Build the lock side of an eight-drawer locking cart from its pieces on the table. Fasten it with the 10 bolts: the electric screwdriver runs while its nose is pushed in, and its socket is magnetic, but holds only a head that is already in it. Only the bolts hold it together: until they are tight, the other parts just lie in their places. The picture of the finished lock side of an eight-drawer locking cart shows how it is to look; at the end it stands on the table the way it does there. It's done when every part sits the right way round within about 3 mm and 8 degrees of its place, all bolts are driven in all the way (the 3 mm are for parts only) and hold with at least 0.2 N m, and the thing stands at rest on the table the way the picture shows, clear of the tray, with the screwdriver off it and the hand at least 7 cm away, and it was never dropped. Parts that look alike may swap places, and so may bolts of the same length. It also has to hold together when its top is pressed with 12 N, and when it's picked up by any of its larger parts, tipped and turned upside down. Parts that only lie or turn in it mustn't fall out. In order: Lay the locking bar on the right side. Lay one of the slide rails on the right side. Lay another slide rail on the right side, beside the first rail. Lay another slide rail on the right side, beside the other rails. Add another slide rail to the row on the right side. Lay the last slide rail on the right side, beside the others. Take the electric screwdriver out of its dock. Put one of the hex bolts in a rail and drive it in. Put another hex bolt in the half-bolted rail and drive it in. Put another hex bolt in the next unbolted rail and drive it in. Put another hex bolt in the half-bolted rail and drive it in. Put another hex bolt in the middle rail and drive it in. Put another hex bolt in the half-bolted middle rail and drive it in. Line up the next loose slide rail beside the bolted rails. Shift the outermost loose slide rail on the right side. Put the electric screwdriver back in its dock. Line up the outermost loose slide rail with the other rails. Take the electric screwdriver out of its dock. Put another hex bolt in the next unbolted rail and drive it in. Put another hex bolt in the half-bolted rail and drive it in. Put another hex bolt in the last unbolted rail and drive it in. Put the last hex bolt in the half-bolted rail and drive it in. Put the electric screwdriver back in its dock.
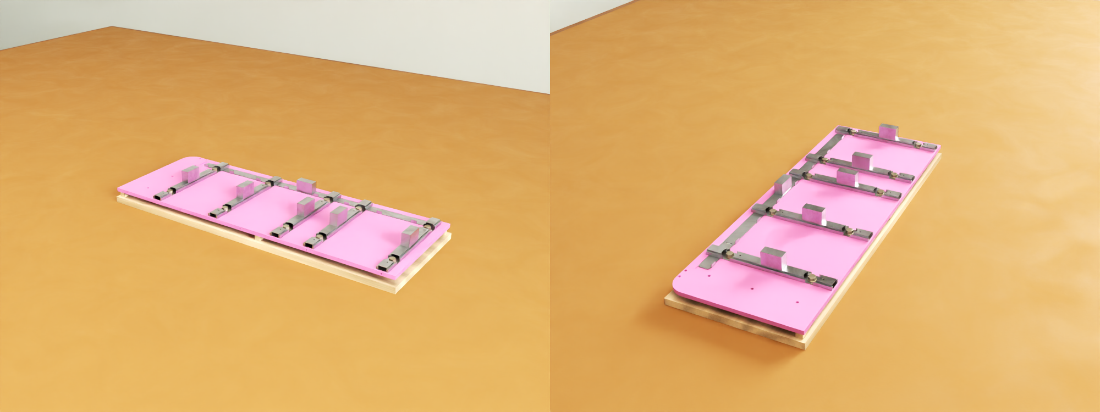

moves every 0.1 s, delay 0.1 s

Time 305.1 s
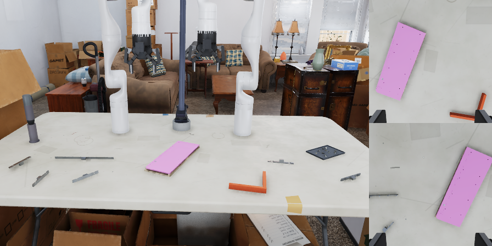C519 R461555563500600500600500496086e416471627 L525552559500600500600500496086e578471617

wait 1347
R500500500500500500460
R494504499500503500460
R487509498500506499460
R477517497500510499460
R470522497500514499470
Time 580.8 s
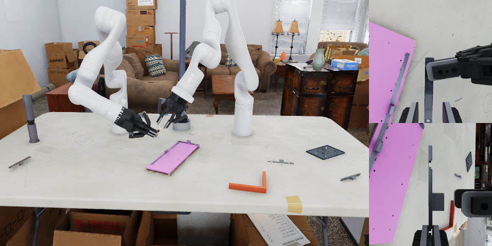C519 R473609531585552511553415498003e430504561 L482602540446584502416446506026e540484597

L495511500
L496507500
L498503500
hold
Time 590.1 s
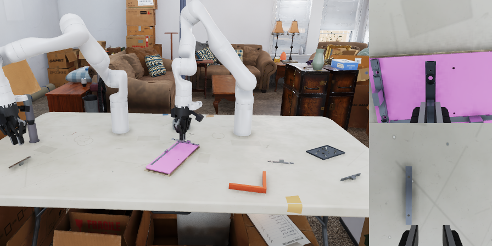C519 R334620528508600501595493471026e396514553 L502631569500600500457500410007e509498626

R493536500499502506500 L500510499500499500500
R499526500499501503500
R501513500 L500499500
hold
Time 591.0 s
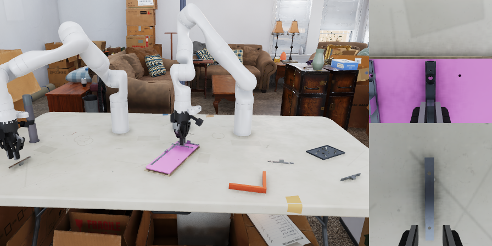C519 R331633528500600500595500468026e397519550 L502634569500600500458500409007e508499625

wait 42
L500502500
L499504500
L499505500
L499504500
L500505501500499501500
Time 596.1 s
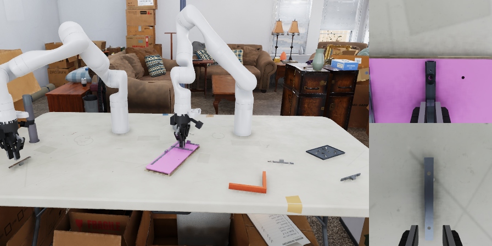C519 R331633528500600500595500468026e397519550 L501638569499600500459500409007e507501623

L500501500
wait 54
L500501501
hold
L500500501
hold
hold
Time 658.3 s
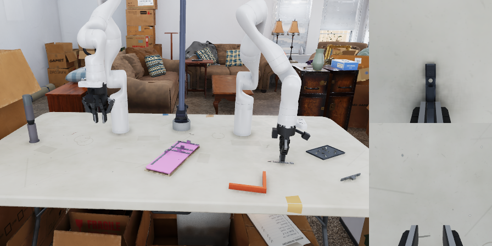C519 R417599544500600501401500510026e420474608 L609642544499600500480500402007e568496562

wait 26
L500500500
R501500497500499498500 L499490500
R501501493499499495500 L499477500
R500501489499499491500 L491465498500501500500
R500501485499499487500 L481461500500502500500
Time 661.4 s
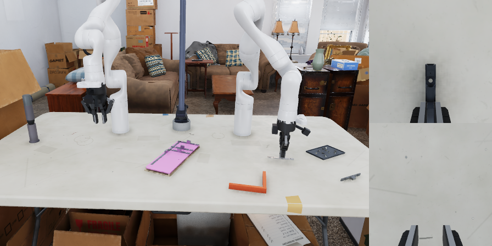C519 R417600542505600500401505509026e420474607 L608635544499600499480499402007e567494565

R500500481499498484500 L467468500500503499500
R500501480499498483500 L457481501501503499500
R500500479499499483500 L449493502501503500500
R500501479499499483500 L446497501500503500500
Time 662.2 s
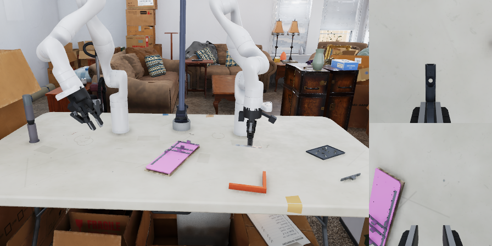C519 R418600527547588499412547504026e405482589 L570624545500600500473500404007e543486589

R500500494 L446501501500503500500
R499500498499500498500 L446501502500503500500
L446500501500503501500
L446500501501503501500
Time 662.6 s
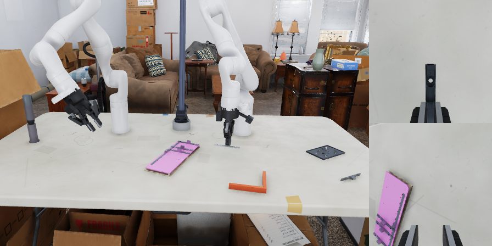C519 R418600525553585498415553503026e401485585 L544624545500600500468500405007e530488599

L445499500500503500500e474511516
L445499500500503500500
L446499500500503500500
L446499499500503501500
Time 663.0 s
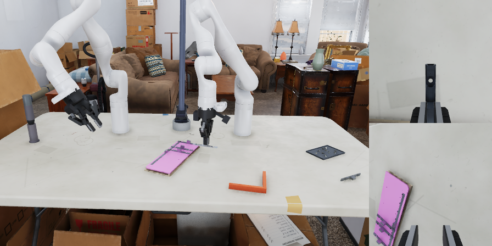C519 R418600525553585498415553503026e401485585 L522624545500600500464500407007e519493606

L445499500500503501500
L445501501500503501500e477517510
L448508502500503501500
L454516501500503500500
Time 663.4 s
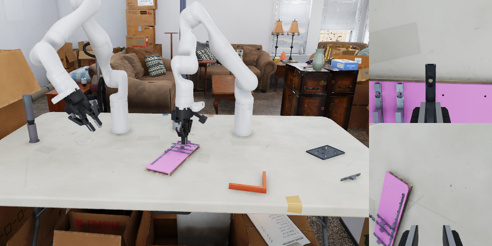C519 R418600525553585498415553503026e401485585 L501624545500600500461500408007e512498609

L469523501500502500500
L486527501
L498520500
L501508499
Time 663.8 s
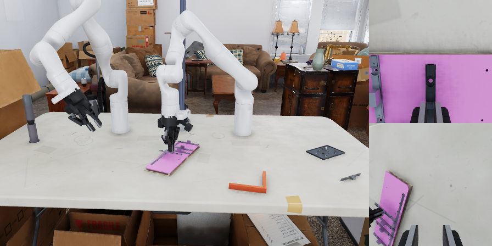C519 R418600525553585498415553503026e401485585 L490634546500600500458500409007e503508608

hold
L502500500
hold
hold
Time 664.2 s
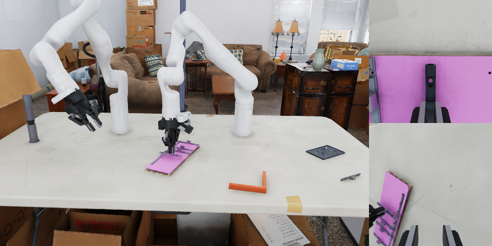C519 R418600525553585498415553503026e401485585 L490634546500600500459500409007e503508607

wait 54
L501502499
L503504498
L503505498
L501505499
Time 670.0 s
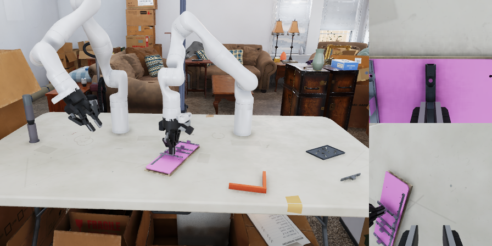C519 R418600525553585498415553503026e401485585 L491636545500600500459500409007e503508606

L500505500
L500505500
L500503500
L500502500
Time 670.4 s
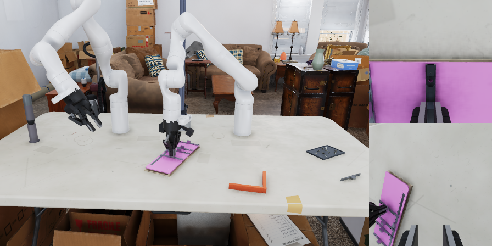C519 R418600525553585498415553503026e401485585 L491637545500600500459500409007e503509606

L500501500
hold
hold
hold
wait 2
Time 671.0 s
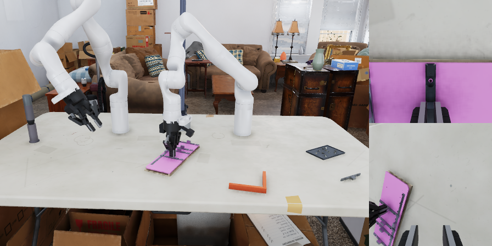C519 R418600525553585498415553503026e401485585 L491638545500600500459500409007e503509606

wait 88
L500501500500501500514
L500501500500501500512
L500501500500500500500
hold
L500500500
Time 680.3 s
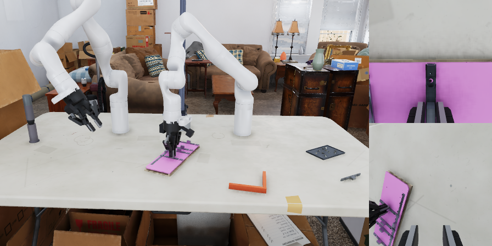C519 R418600525553585498415553503026e401485585 L491638545499600500458500409019e503509605

hold
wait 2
L500498500
L501488499
L504477498500499500507
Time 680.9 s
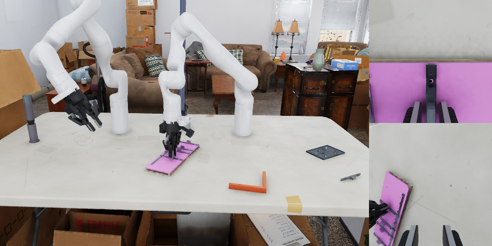C519 R418600525553585498415553503026e401485585 L492637545500600500458500409019e503508606

L517473495500497500500
L534478494501494499500
L547486489501492498500e515488492
L550493487501492498500
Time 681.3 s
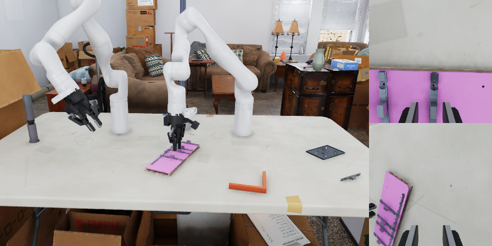C519 R418600525553585498415553503026e401485585 L501627543500600500464500407026e510501606

L553498486501492499500
L553499486500492499500
L552499488500492499500
L550499489500493498500e513497482
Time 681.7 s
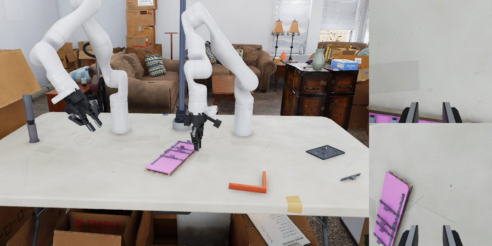C519 R418600525553585498415553503026e401485585 L523626537502600501475501403026e517498598

L552498487500493498500
L553497486500492498500
L554496485500492498500
L553497487501492499500e516502475
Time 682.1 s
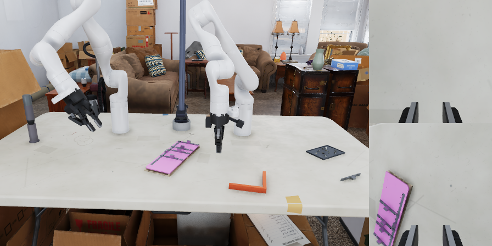C519 R418600525553585498415553503026e401485585 L542625532503600501484502401026e522497591

L553498487500492499500
L553499487500492498500
L552500488500492498500
L554501487500492498500
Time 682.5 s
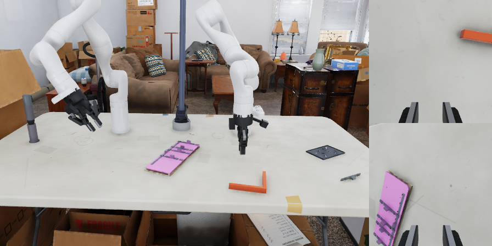C519 R418600525553585498415553503026e401485585 L565625527505600502496503400026e530498580

L553501487500492498500
L552500487500492499500
L553500488500492499500
L554499487500492498500e524511473
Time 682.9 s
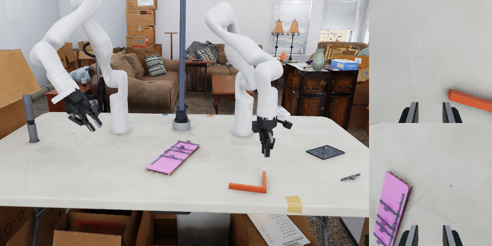C519 R418600525553585498415553503026e401485585 L590625521507600503509503400026e543501566

L552498488500493498500
L552497488499493498500
L553498488500492498500
L552499487500492499500e529515476
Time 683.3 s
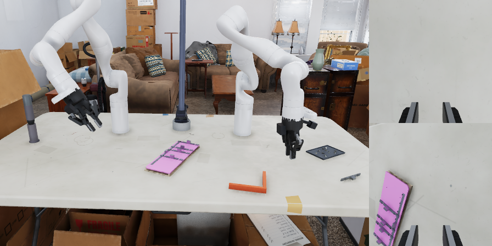C519 R418600525553585498415553503026e401485585 L612624516509600504520502402026e554506556

L552499487499492499500
L552500487499492498500
L551500486499492498500
L551503487500493498500
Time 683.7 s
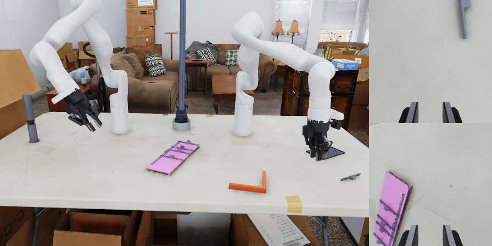C519 R418600525553585498415553503026e401485585 L634624511511599505531501405026e568513546

L550509488499493498500
L544518489499493499500
L529525493499495499500e522525484
L512527497499497499500
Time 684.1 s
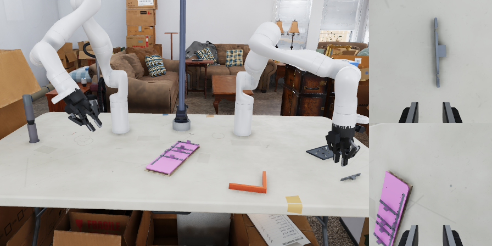C519 R418600525553585498415553503026e401485585 L652627507512599506540501408026e580520541

L501518499
L501507500
hold
hold
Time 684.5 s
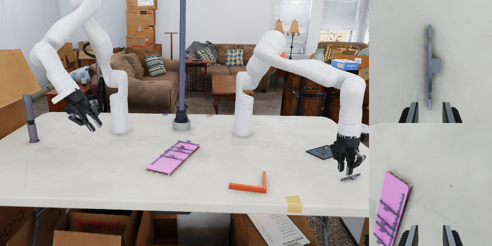C519 R418600525553585498415553503026e401485585 L655635506512599505543500410026e582526537

R500500500
L499499500
hold
hold
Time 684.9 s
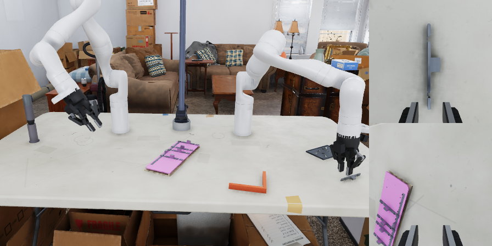C519 R418600525553585498415553503026e401485585 L655635506512599505543499410026e582525538

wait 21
L501504501
L503512503
L503518504
L503518503
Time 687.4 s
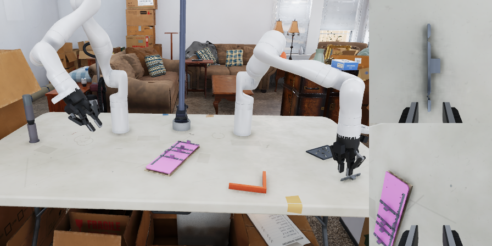C519 R418600525553585498415553503026e401485585 L656637506512599505543499410026e582526537

L501512500
L501507501
L500501499500500500500
hold
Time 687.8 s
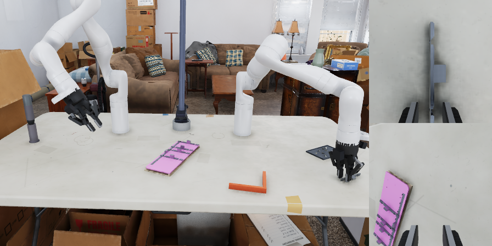C519 R418600525553585498415553503026e401485585 L656642507512599505543500410026e584529536

hold
hold
L500500500500500500474
hold
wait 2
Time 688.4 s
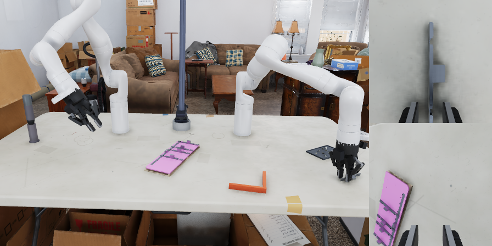C519 R418600525553585498415553503026e401485585 L656642507512599506543500410024e584529536

hold
hold
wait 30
R506498501 L499493500
R516493502 L498481499
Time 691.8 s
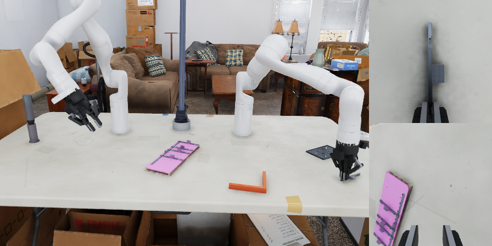C519 R418600525553585498415553503026e401485585 L656642507512599506543500410003e584529536

R530487504 L494469498500503502500
R540482504 L487465499500507505500
R547479505 L478467502500511507500
R548477506 L469470506500514509500e496474517
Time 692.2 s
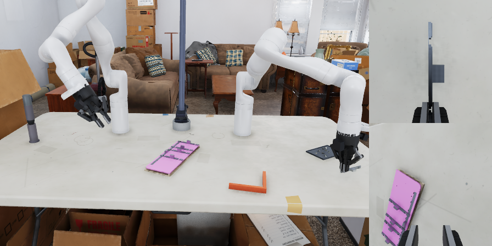C519 R429595526553585498415553503026e406482589 L654632507510599505538501408003e583522540

R549477506 L462477509500516510500
R549477505 L459481510499516510500
R549477505 L457485511499515510500
R549477505 L455488512498515510500
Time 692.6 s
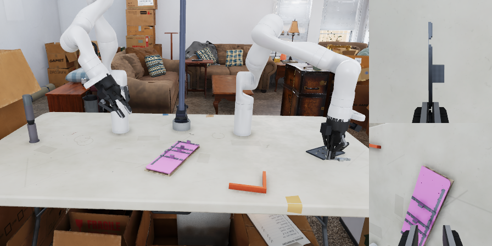C519 R449585528553585498415553503027e414478598 L639621510497600503517503401003e581510548

R549478505 L454489512498516510500
R549479505 L455489511497516510500
R549485505 L456488511496515510500
R550494503 L455489513496515510500e495481521
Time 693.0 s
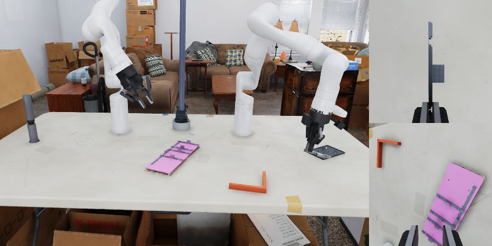C519 R470576531553585498415553503026e419475604 L620616514484599501493500400003e578500557

R543506502 L453489512495515510500
R529515501 L453489511495515509500
R513516499 L455489512494515509500
R505509500 L455489513494515509500
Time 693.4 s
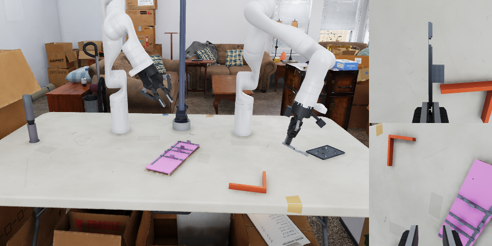C519 R488578532552585498415552503026e425477601 L598611520469595499470489405003e576490568

L456489513493514510500
L456488513493514510500e499488519
L457489513492514509500
L455489511491514509500
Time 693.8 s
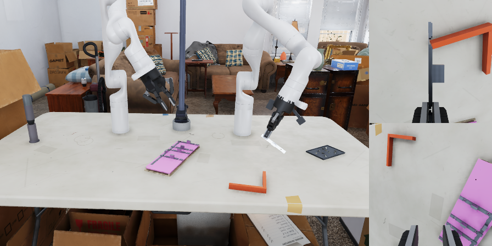C519 R489580532553585498415553503026e425477601 L579606525456590497453474416003e576485577

L454489511491514509500
L453488511491513509500
L454489511490513509500
L456489512489513508500
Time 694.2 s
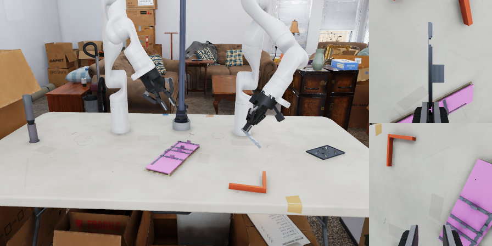C519 R489580532553585498415553503026e425477601 L562602529446584496443459429003e575482583

L457489512489512508500
L457488511489511509500
L457488511489512509500e496496510
L457488511488511508500
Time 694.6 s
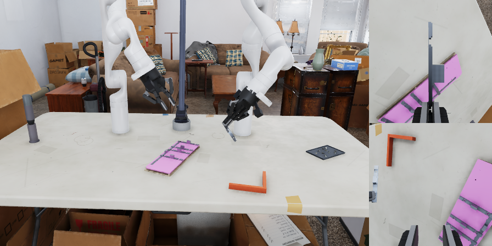C519 R488580532553585498415553503026e425477601 L544598534436576494437442448003e575479589

L457488512487511508500
L456488511487510509500
L456489510487510509500
L456491509486510508500
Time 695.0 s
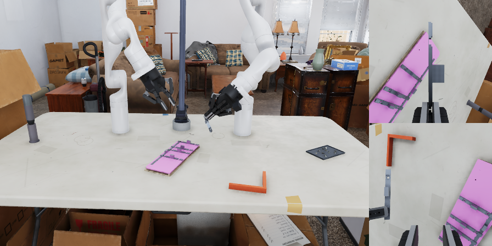C519 R488580532553585498415553503026e425477601 L525593538426567492438428470003e574477593

L458493508486509508500
L459496505487508508500
L465498503489506506500
L472499502492504504500
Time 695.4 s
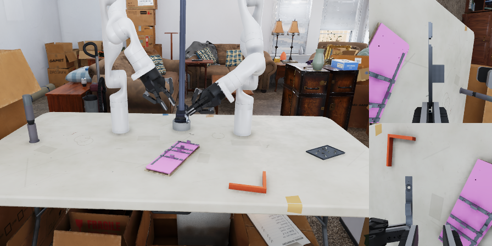C519 R488580532553585498415553503026e425477601 L505590541417555491445417496003e571478591

L482499501496502503500
hold
hold
hold
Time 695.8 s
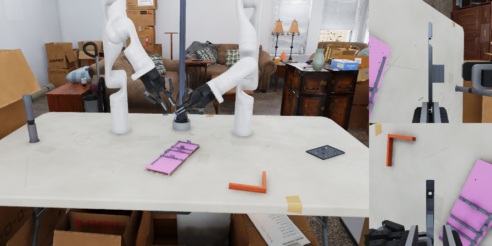C519 R488580532553585498415553503026e425477601 L498589542415552490447415502003e569479589

hold
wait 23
R501501500
R505507499501500500500
R510515499501500501500
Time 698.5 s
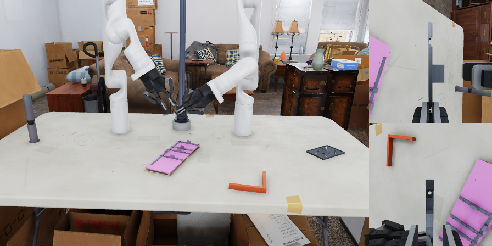C519 R489580532553585498415553503026e425477601 L499589542415552490447415502003e569479589

R511517499
R509513500
R505508500
hold
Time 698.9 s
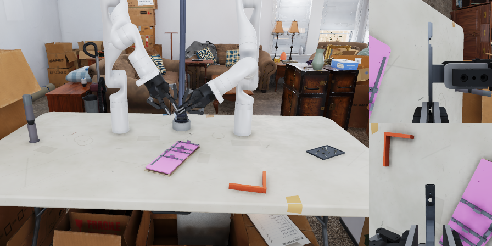C519 R492586531552585499415552504026e427479597 L499589542415552490447415502003e569479589

hold
R499499500500500500474
hold
hold
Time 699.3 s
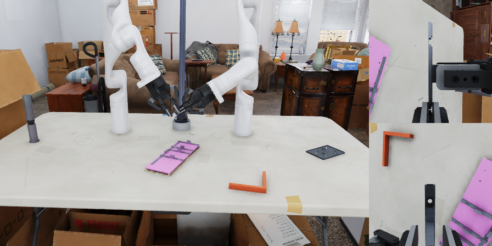C519 R493586532552585499415552503024e427479597 L499589542415552490447415502003e569479589

hold
hold
hold
L500500500
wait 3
